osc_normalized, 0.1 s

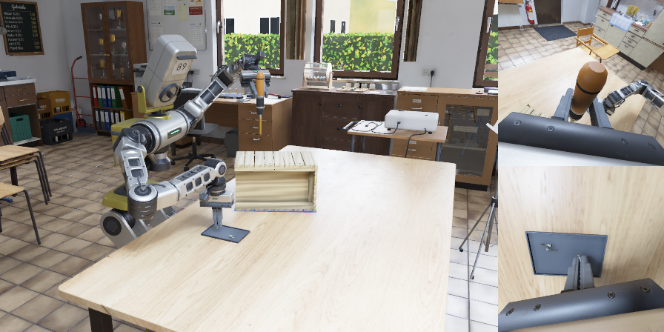R 352 -182 34, 1 3 -100, -99 -11 -2, 2. L 444 52 462, 43 -74 -51, -87 -50 0, 30. Base. Camera 846 -1460 662, -27 92 -29, 96 28 0

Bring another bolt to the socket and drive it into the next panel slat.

[0.019, 0.052, 0.061, 0.083, -0.052, 0.173, 0.99, 0.000, 0.000, 0.000, 0.000, 0.000, 0.000, 0.99, 0.000, 0.000, 0.000]
